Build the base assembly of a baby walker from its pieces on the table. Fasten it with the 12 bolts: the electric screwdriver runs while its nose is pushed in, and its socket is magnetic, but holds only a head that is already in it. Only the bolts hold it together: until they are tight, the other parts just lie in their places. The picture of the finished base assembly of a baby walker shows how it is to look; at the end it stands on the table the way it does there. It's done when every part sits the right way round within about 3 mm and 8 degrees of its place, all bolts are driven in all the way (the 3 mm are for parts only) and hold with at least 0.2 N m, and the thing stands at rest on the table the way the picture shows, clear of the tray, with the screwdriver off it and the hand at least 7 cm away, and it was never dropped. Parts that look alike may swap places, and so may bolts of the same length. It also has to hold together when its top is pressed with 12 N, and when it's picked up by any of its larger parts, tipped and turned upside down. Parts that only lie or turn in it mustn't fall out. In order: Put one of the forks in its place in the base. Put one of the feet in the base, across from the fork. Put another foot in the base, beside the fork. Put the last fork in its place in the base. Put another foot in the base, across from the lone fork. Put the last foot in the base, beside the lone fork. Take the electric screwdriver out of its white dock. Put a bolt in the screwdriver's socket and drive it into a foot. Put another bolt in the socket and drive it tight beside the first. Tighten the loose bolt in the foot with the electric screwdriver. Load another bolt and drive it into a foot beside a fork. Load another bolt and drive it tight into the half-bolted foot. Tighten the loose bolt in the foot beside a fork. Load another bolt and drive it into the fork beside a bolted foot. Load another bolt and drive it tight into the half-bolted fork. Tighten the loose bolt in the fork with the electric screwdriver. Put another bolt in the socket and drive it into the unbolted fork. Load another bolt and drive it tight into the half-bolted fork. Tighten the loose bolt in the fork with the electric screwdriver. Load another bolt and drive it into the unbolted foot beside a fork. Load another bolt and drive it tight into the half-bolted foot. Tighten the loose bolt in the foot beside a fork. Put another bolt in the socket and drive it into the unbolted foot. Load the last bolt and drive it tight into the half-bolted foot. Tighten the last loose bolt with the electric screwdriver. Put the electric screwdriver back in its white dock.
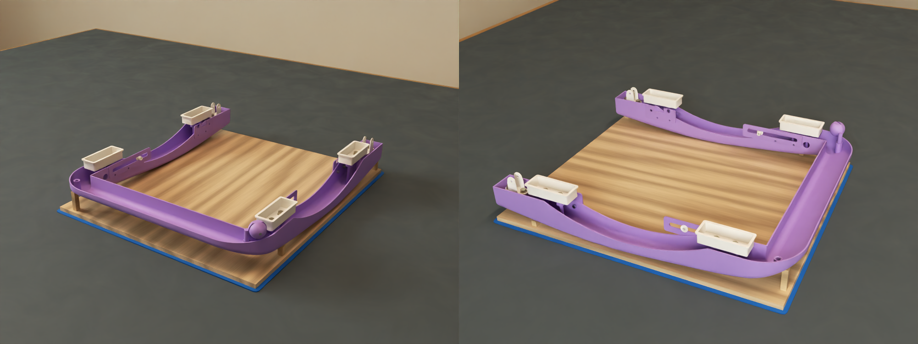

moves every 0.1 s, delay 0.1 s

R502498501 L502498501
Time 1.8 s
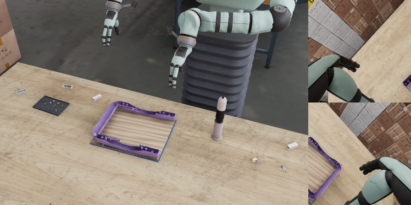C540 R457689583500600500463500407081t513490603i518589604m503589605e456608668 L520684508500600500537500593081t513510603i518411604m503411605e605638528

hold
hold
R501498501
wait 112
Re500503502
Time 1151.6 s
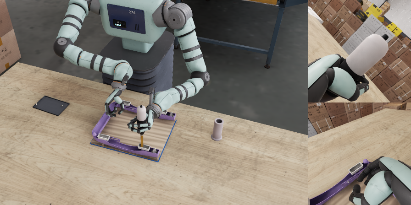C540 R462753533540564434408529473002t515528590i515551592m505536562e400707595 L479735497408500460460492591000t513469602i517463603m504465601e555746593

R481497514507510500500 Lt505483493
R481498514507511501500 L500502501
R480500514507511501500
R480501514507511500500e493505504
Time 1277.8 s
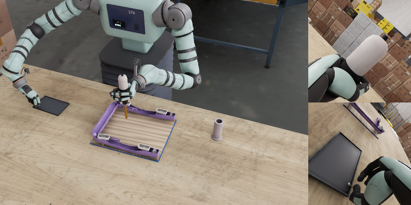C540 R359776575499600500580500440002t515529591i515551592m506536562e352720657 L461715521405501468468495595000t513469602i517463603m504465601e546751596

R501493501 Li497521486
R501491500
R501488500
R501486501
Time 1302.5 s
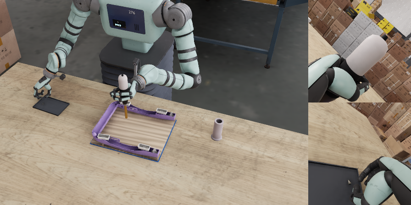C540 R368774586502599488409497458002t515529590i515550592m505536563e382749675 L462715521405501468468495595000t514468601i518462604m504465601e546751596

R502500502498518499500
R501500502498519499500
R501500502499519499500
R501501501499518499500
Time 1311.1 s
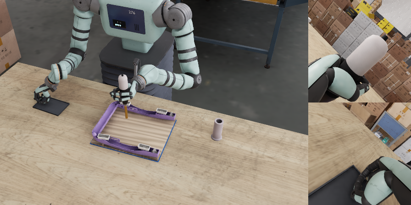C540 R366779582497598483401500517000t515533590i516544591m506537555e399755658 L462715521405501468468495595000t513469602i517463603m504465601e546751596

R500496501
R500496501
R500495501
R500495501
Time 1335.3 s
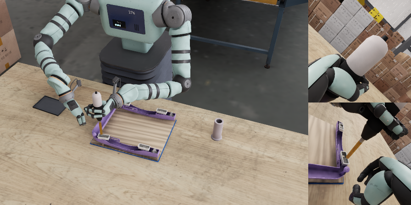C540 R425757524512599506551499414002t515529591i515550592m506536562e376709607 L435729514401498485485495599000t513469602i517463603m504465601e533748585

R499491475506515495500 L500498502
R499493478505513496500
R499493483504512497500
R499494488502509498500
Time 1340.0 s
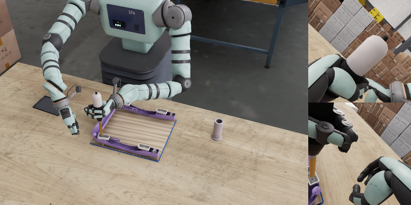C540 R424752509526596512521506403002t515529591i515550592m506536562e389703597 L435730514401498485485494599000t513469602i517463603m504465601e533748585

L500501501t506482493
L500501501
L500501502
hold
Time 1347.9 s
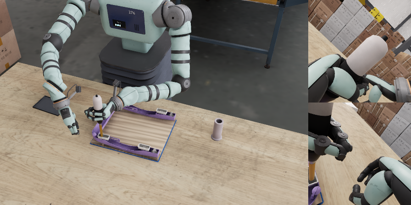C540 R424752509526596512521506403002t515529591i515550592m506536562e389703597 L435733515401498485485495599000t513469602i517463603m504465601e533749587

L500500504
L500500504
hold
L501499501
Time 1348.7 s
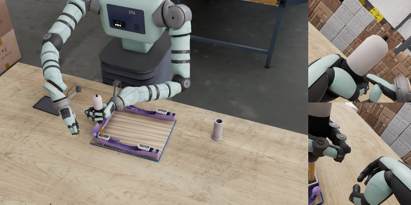C540 R425752509526596512521506403002t515529591i515550592m506536562e389703597 L435734515401498485485495599000t513469602i517463603m504465601e533749587

hold
Lt505482493
Li497521487
hold
hold
Lt505483494i497522486
Lt505484494
hold
hold
hold
hold
hold
hold
hold
hold
hold
Lt504483494i497522486
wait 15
R499499503
R496499505
R492499508
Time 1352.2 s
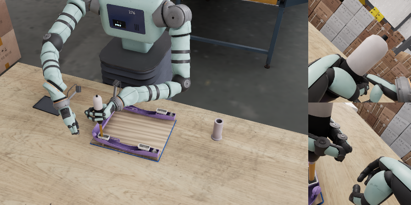C540 R424753509526596512521506403002t515529591i515550592m506536562e389703597 L436734515401499485485495599000t514469602i517462604m504465601e533749587

R486499513 L500500502
R481499519 L500502502500500501500
R478498523 L500502501
R476498525 L500502501500500501500
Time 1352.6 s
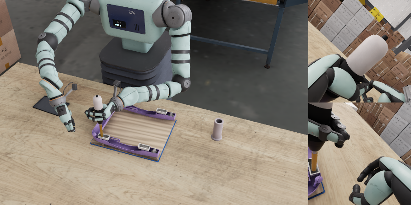C540 R419753514526596512521506402002t515529591i515550592m506536562e380704602 L436734515401498485485495599000t514469602i517462604m504465601e533749588

R475498525 L501502500
R476499524 L501502500
R476500524
R478500521
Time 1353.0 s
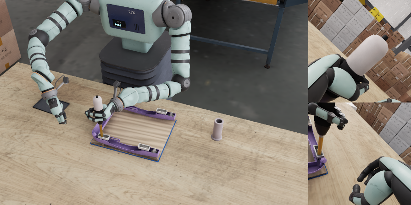C540 R407752526526596511521506402002t515529591i515550592m506536562e366706615 L435735515401498485486495599000t514469602i517462604m504465601e533749588

R483500517
R489500512
R494499507
R497498503 L502501500
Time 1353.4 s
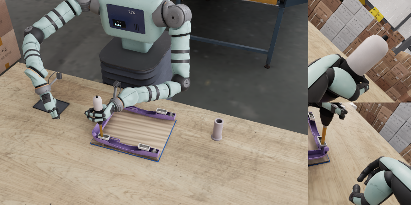C540 R400753532526596511521506402002t515529591i515550592m506536562e361706620 L435735515401499485486495599000t514469602i517462604m504465601e533749588

L502501500500500502500
hold
Lt504483494
L501502501
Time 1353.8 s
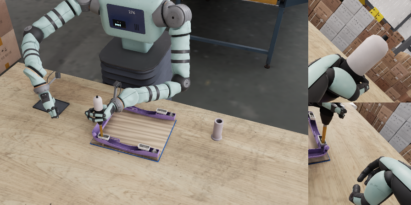C540 R399753533526596512521506403002t515529591i515550592m506536562e361706621 L436735515401498486486495599000t514469602i517462604m504465601e532750588

hold
hold
L501502500
hold
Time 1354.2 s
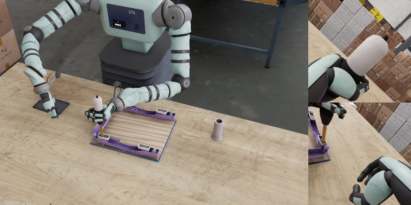C540 R399753533526596512521506403002t515529591i515550592m506536562e361706621 L435735515401498486486495599000t514469602i517462604m504465601e532750588

hold
hold
L501502499
hold
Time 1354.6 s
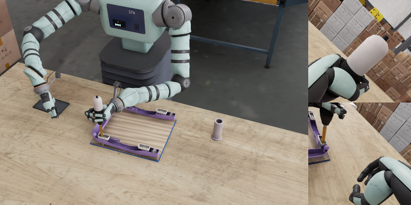C540 R399753533526596512521506403002t515529591i515550592m506536562e361706620 L435736515401498486486495599000t514469602i517462604m504465601e532750588

hold
hold
hold
hold
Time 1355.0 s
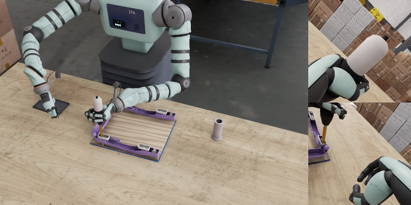C540 R399753533526596512521506403002t515529591i515550592m506536562e361706620 L435736515401498486486495599000t514469602i517462604m504465601e532750588

L502502501
hold
hold
hold
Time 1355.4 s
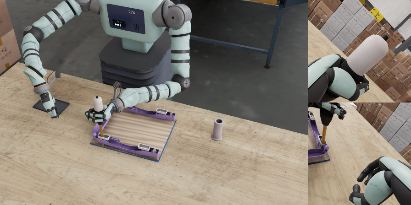C540 R399753533526596512521506403002t515529591i515550592m506536562e361706620 L436736515401498486486495599000t514469602i517462604m504465601e532750588

hold
hold
hold
L501501500500500501500
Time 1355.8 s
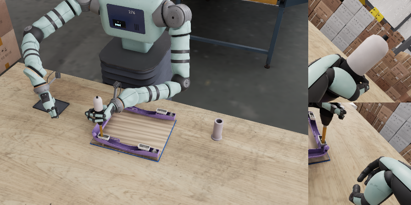C540 R399753533526596512521506403002t515529591i515550592m506536562e361706620 L436736515401498485486495599000t514469602i517462604m504465601e532750588

L501500500
L501498500
L501497501500500500500e501499498
hold
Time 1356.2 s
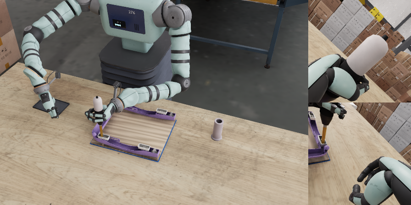C540 R399753533526596512521506403002t515529591i515550592m506536562e361706620 L435735515401498486486495599000t514469602i517462604m504465601e533749588

L501498501
hold
L501498501
hold
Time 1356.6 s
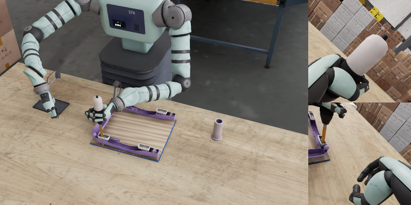C540 R399753533526596512521506403002t515529591i515550592m506536562e361706621 L436735515401499486486495599000t514469602i517462604m504465601e533749587

hold
hold
hold
hold
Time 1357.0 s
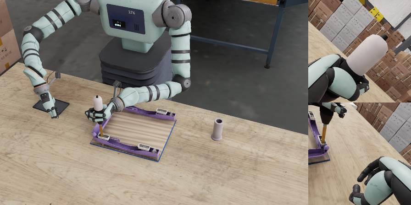C540 R399753533526596512521506403002t515529591i515550592m506536562e361706621 L436735515401499486486495599000t513469602i517462604m504465601e533749587

hold
hold
hold
hold
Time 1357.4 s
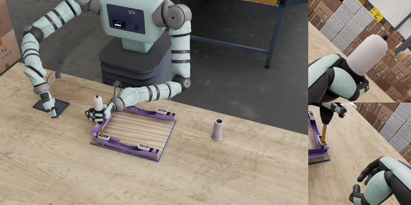C540 R399753533526596512521506403002t515529591i515550592m506536562e361706621 L436735515401499486486495599000t513469602i517462604m504465601e533749587

hold
hold
hold
Li497522485
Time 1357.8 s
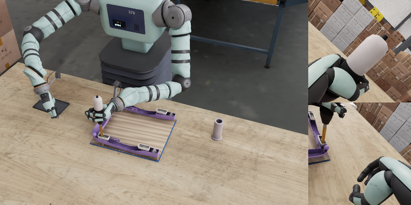C540 R399753533526596512521506403002t515529591i515550592m506536562e361706621 L436735515401499486486495599000t513469602i517462604m504465601e533749587

hold
Lt504483494
hold
hold
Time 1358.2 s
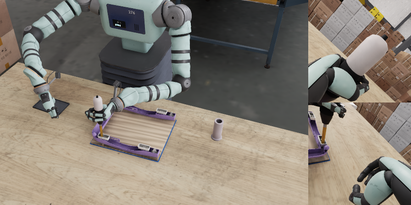C540 R399753533526596512521506403002t515529591i515550592m506536562e361706621 L436735515401499486486495599000t513469602i517463603m504465601e533749587

hold
hold
L501498501
L501496501i497521486
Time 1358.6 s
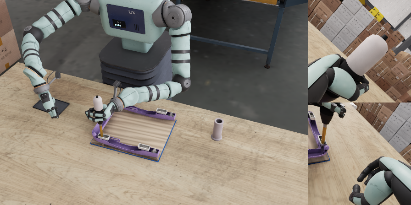C540 R399753533526596512521506403002t515529591i515550592m506536562e361706621 L436735515401499486486495599000t513469602i517463603m504465601e533749587

L501494501
L502492501
L503490501500500500500
L505492500
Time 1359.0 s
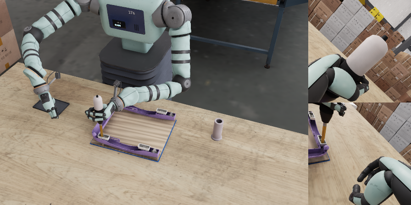C540 R399753533526596512521506403002t515529591i515550592m506536562e361706621 L436733515401498485486495599000t513469602i517463603m504465601e534749587

L508495499e508495494
L509497498
L508499498t505483493
L505500499
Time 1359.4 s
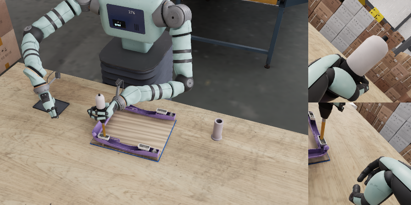C540 R399753533526596512521506403002t515529591i515550592m506536562e361706621 L439732514401498485486495599000t513469602i517463603m504465601e537748585

L502501500
Lt505483494
hold
L501498501
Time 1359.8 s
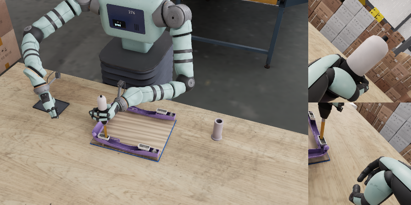C540 R399753533526596512521506403002t515529591i515550592m506536562e361706621 L440733513401498485486495599000t513469602i517463603m504465601e537748586

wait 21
Lt506483493
hold
hold
hold
L500498501t505483494
L500499502
L500499502
L500499502
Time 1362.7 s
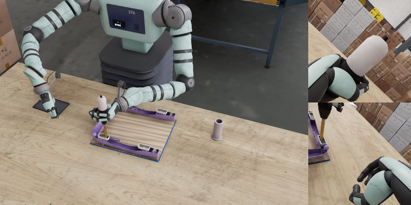C540 R399753533526596512521506403002t515529591i515550592m506536562e361706621 L440733513401498485486494599000t513469602i517463603m504465601e537748586

L500500501
hold
L501500501
L501501501500500500500
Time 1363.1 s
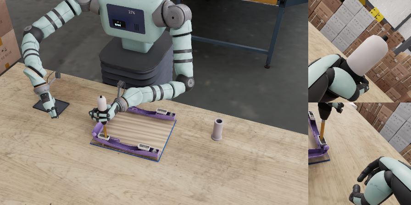C540 R399753533526596512521506403002t515529591i515550592m506536562e361706621 L440734513401498486486495599000t513469602i517463603m504465601e537748586

L501502501
L500502501
L500503500500500501500
L501504500
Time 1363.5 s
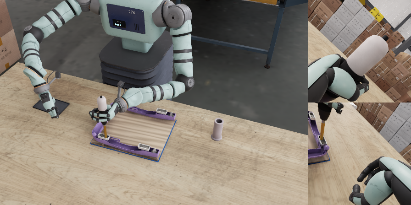C540 R399753533526596512521506403002t515529591i515550592m506536562e361706621 L440734514401498486486495599000t513469602i517463603m504465601e537748586

L501504500
L500502501
L500502501
Lt505482493
